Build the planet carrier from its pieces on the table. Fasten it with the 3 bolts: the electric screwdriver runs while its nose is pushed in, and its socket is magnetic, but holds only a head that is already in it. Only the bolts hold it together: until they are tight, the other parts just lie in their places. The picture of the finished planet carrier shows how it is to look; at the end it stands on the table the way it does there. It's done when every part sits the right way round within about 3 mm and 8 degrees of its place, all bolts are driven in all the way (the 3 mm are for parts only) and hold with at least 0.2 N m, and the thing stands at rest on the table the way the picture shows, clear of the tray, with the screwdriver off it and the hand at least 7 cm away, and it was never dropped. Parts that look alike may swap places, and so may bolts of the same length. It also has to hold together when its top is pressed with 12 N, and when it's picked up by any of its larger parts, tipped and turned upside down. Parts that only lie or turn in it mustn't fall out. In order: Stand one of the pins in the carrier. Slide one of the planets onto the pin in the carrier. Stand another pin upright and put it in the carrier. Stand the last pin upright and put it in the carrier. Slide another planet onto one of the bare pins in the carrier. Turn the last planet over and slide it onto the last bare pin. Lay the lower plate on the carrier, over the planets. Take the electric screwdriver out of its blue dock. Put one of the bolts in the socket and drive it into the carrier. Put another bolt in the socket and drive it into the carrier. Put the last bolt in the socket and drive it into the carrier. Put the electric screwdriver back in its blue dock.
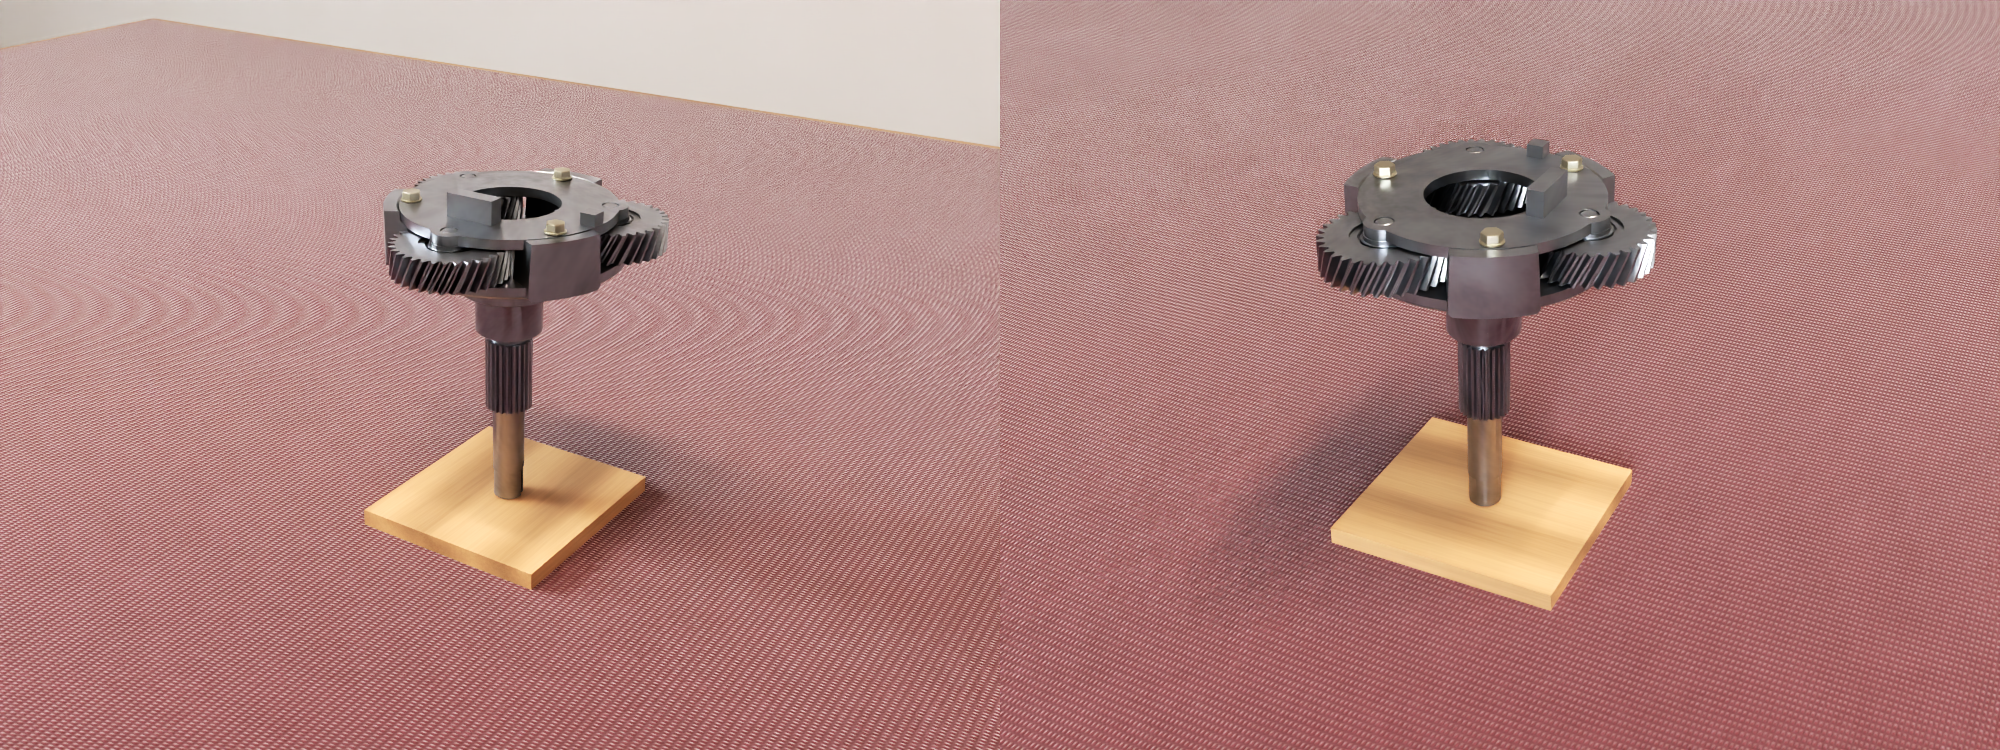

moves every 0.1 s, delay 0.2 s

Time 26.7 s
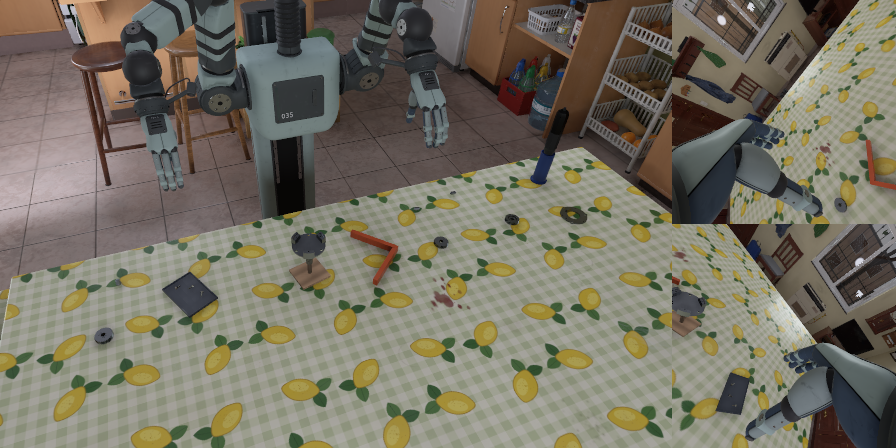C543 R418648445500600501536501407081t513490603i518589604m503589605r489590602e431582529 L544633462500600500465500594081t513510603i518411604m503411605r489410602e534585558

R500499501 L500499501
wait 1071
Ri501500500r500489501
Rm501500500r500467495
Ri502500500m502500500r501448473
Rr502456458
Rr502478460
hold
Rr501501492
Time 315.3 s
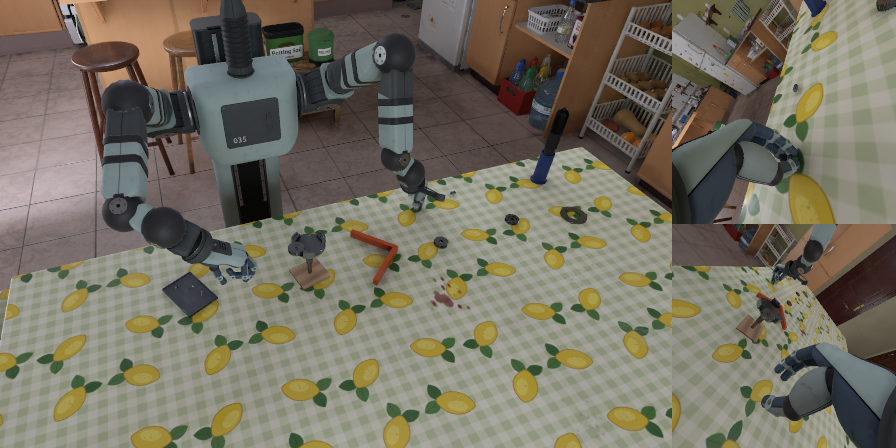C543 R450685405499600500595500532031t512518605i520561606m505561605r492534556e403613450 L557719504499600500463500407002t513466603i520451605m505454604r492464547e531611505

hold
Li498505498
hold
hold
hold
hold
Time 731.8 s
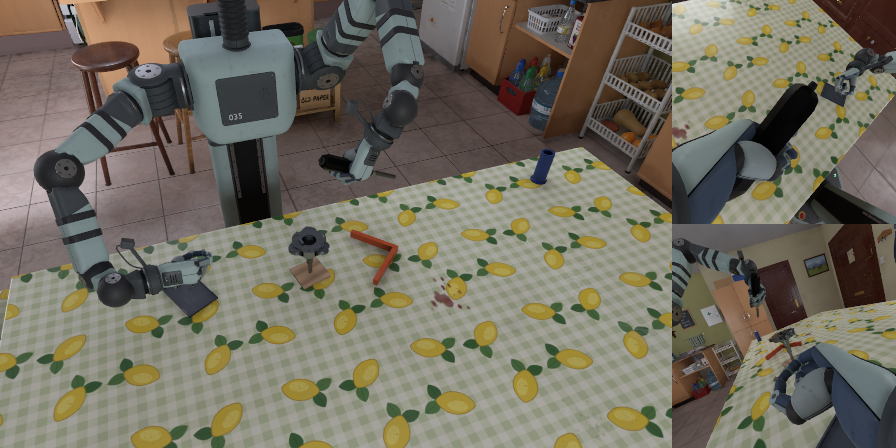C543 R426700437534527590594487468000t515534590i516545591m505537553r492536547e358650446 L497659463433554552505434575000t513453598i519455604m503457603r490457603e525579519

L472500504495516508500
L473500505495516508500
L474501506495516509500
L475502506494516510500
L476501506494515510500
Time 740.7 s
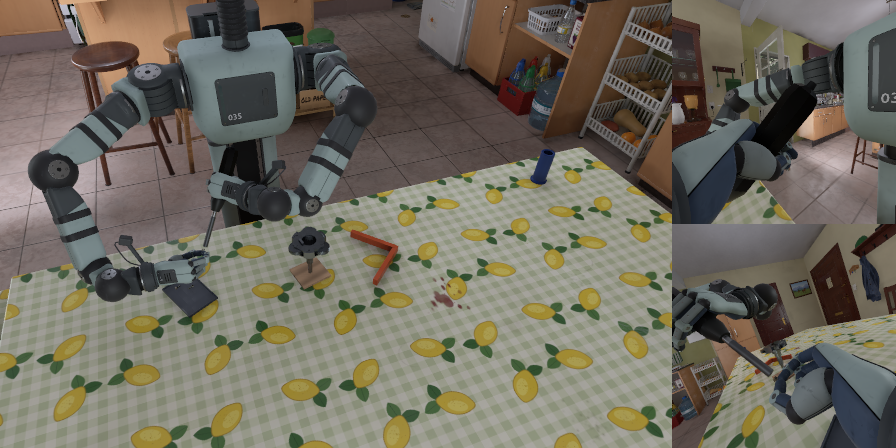C543 R426700437551522583586477454000t515534590i516545591m505537553r492536547e354651449 L434673469468553579591540510000t513453598i519456604m503457603r490457603e510630478

R500499502500500500500
hold
hold
hold
hold
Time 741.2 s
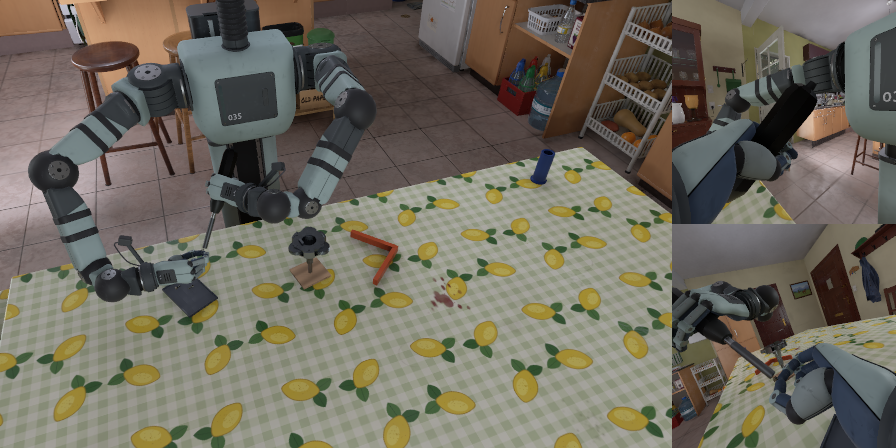C543 R426700437551522583585476454000t515534590i516545591m505537553r492536547e353652449 L434674469468553579591540510000t513453598i519456604m503457603r490457603e510630478

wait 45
R502499501
hold
R502498502
hold
R502497503
hold
R501498502
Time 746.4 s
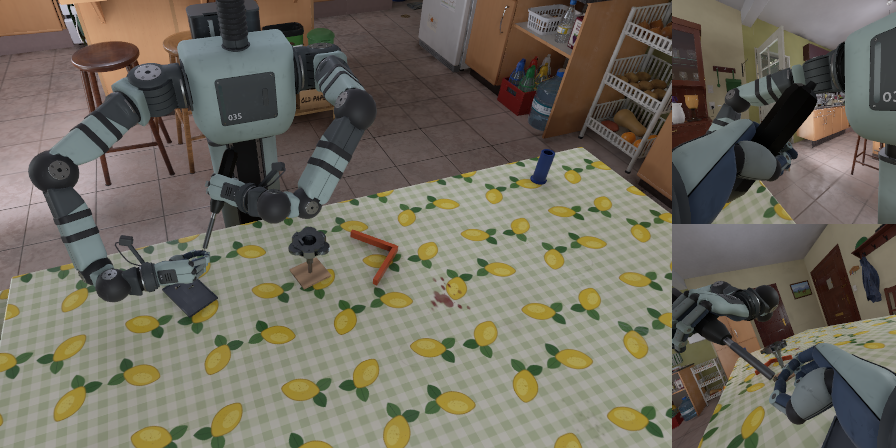C543 R427700437551522583585476454000t515534590i516545591m505537553r492536547e354651449 L434674469468553579591540510000t513453598i519456604m503457603r490457603e510630478

R501498502
hold
R501499503
R502499503
hold
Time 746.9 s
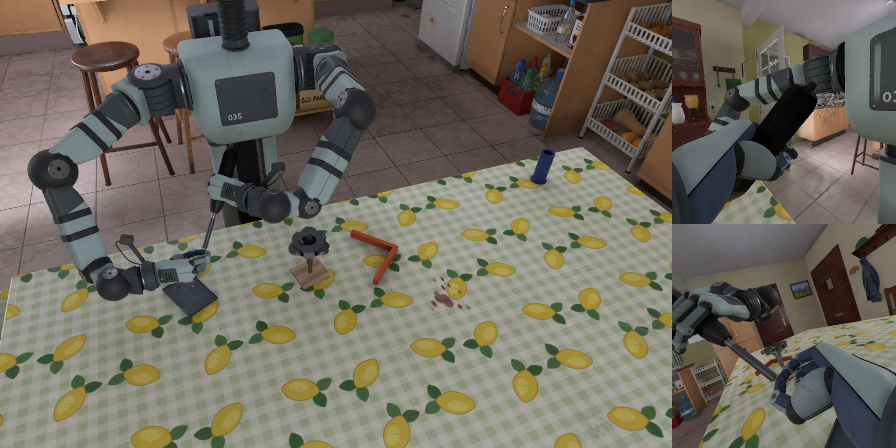C543 R427699437551522583585476454000t515534590i516545591m505537553r492536547e354651449 L434674469468553579591540510000t513453598i519456604m503457603r490457603e510630478

R502499502
hold
R501500502
hold
R502499502
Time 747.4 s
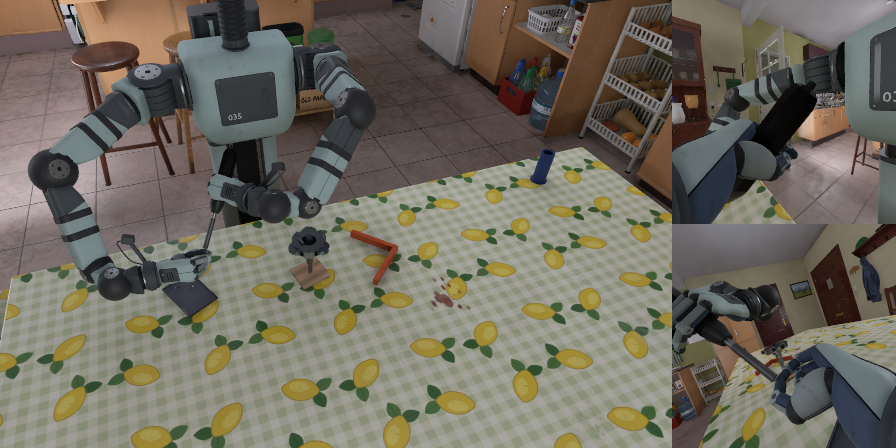C543 R427699437551522583585476454000t515534590i516545591m505537553r492536547e354651449 L434674469468553578591540510000t513453598i519456604m503457603r490457603e510630478

R502498502499501502500
R502498502498502504500
R501498502497503505500
R500498502497503505500
R500498502497503505500i500497499 Lr500503498
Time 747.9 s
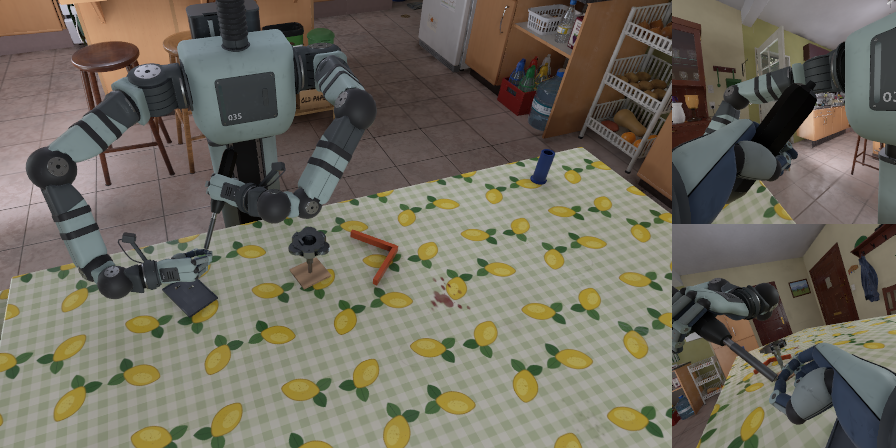C543 R428700437552526581585478452000t515534590i516545591m505537553r492536547e354646448 L434674469468553578591540510000t513453598i519456604m503457603r490458603e510630478

R500498502497503505500
R500498502498503505500 Lr500502499
R500498502498503505500 L501499502499501500500
R500498502498502504500
Lr500499500
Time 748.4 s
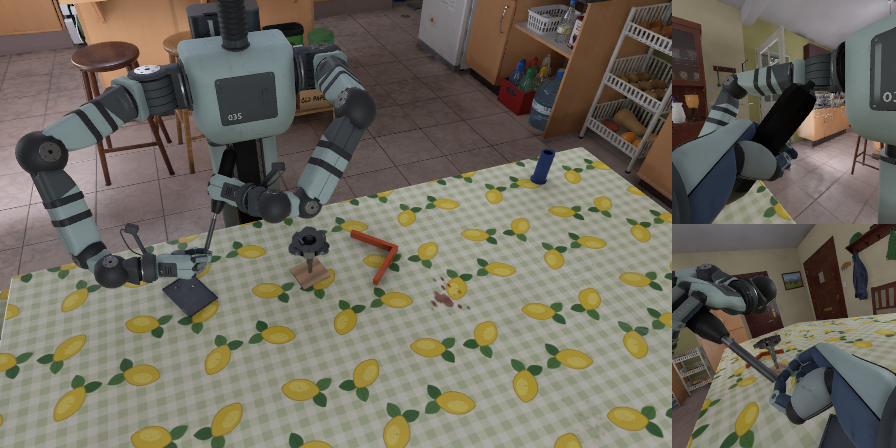C543 R428699438554534577584484448000t515534590i516545591m505537553r492536547e353637448 L434674469468553578591540510000t513453598i519456604m503457603r490460601e510630478

R500499502
R500499501
hold
hold
hold
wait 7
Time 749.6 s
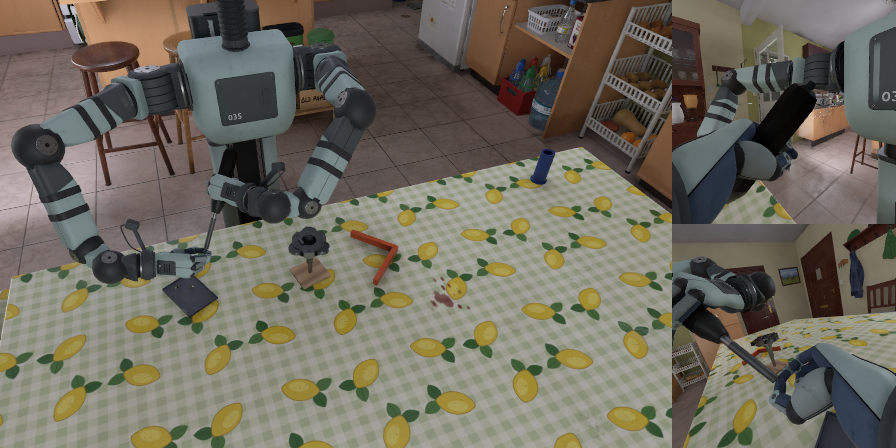C543 R427699437554536576584485448000t515534590i516545591m505537553r492536547e353636448 L434674469469553579591540509000t513453599i519456604m503457603r489458602e510630478

hold
hold
hold
Lr500499501
Lt508493497
hold
Lr500501500
Lr500502499
hold
Lr500501500
Lr500499500
hold
Lr500499500
hold
hold
Lr500501500
hold
hold
hold
hold
hold
hold
Lr500499500
hold
hold
hold
Lr500501500
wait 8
R501500502i500498499
R500500502t500502499i500499500
R500500501t500499500i500501500 Lr500499500
hold
Rt500499500i500501500
Rt500498500i500502500
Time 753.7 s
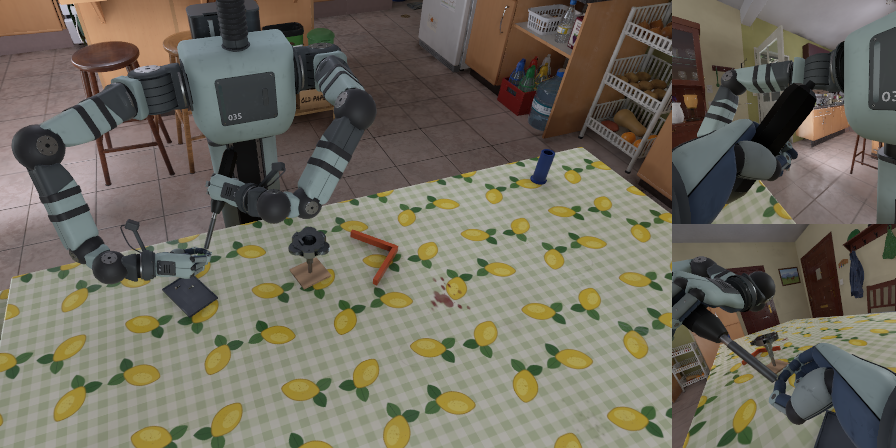C543 R427700437554537576584485448000t515533590i516546591m505537553r492536547e353636448 L434674469469553579591540509000t513453599i519456604m503457603r489458602e510630478

Rt500497500i500503500 Lr500501500
Rt500493500i499506500m500500501r500499501
Rt500491500i499506500m500499505r500499504
Rt499494500m500500505
Rt499498500m500500505r500499505
Ri500501501m500500505r500499504
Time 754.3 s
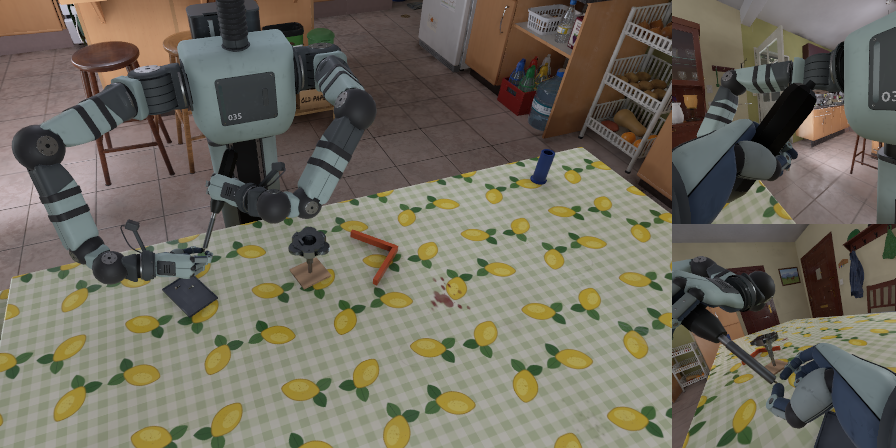C543 R427700437554536576584485448006t515525590i515552591m505537555r492535550e353636448 L434674469469553579591540509000t513453599i519456604m503457603r489458602e510630478

Rr500499504
Ri500501500m500500503
hold
hold
hold
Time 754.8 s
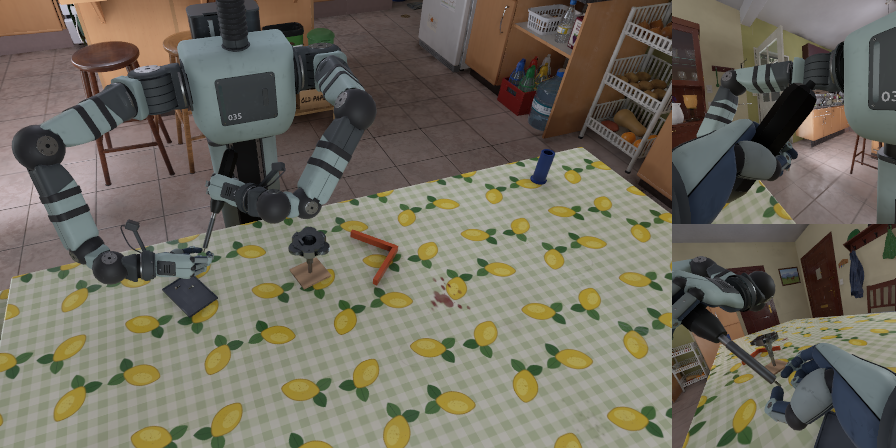C543 R427700437554536576584485448008t514525590i515554591m505537562r492533555e353636448 L434674469469553579591540509000t513453599i519456604m503457603r489458602e510630478

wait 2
R500498500
R498498498
R496497495
R493495493
R492495492
R494495493
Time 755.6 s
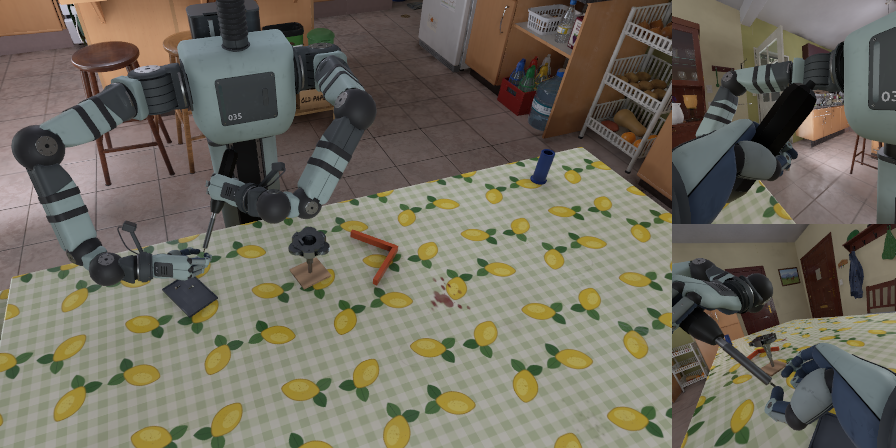C543 R425699435554536576584485448008t514525590i515554591m505537562r492534555e352637448 L434674469469553579591540509000t513453599i519456604m503457603r489458602e510630478

R497496495
hold
R500499501
hold
hold
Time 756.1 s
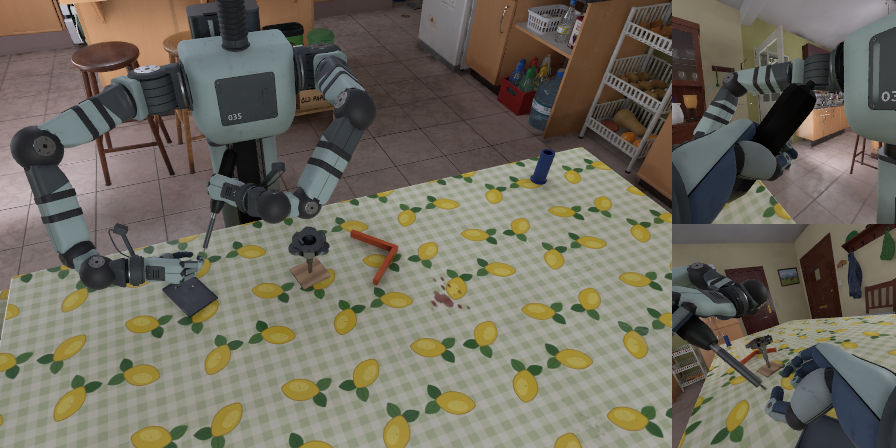C543 R423698432554536576584485448008t514525590i515554591m505537562r492534555e351637449 L434674469469553579591540509000t513453599i519456604m503457603r489458602e510630478

hold
hold
hold
hold
hold
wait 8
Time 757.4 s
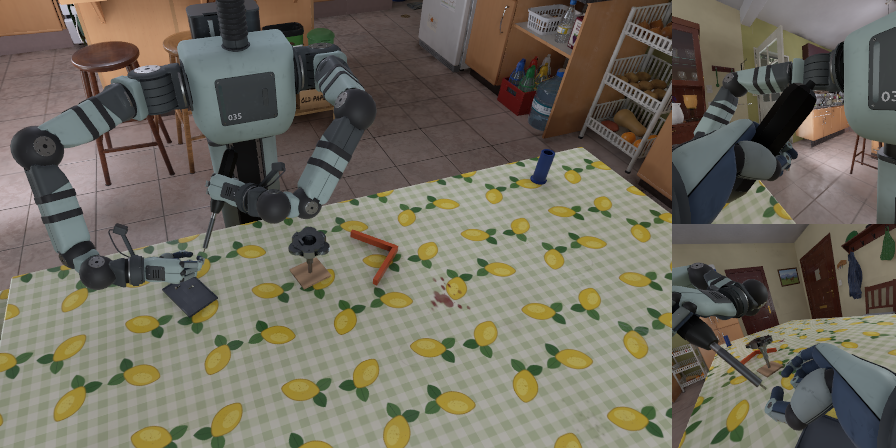C543 R423698432554536576584485448008t514525590i515554591m505537562r492534555e351637449 L434674469469553579591540509000t513453599i519456604m503457603r489458602e510630478

hold
hold
hold
hold
hold
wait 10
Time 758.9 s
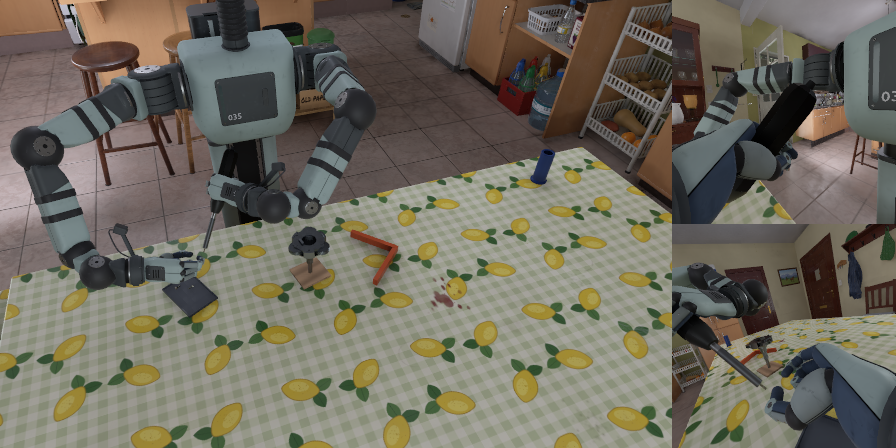C543 R423698432554536576584485448008t514525590i515554591m505537562r492534555e351637449 L434674469469553579591540509000t513453599i519456604m503457603r489458602e510630478

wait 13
Li498509496
hold
hold
hold
hold
hold
hold
hold
hold
hold
hold
hold
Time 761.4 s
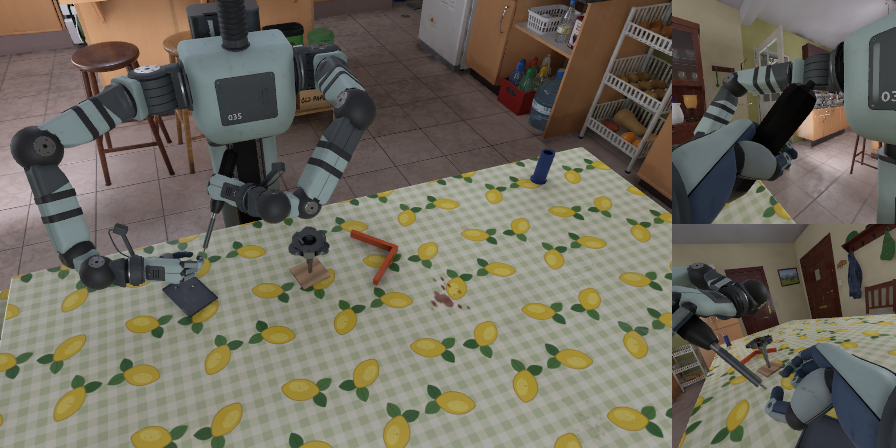C543 R423698432554536576584485448008t514525590i515554591m505537562r492534555e351637449 L434674469469553579591540509000t513453599i519456604m503457603r489458602e510630478

hold
Lr501501500
hold
hold
hold
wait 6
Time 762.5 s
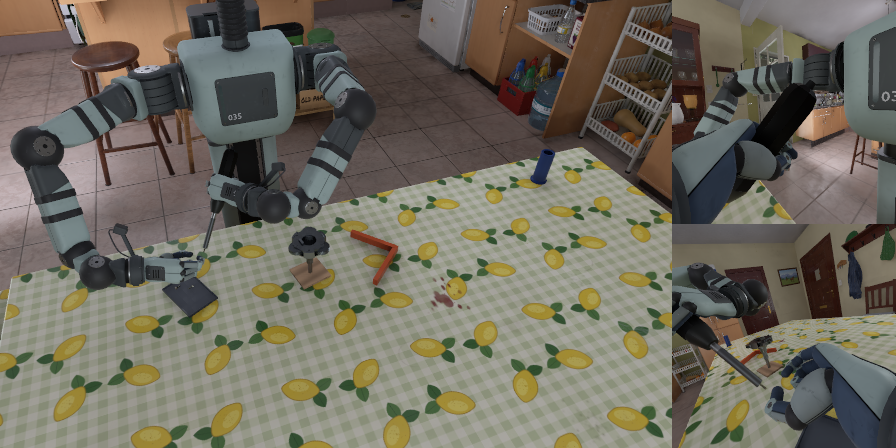C543 R423698432554536576584485448008t514525590i515554591m505537562r492534555e351637449 L434674469469553579591540509000t513453599i519456604m503457603r490458602e510630478

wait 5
Lr499500500
hold
hold
hold
Lr501500500
hold
hold
Lr500501500
hold
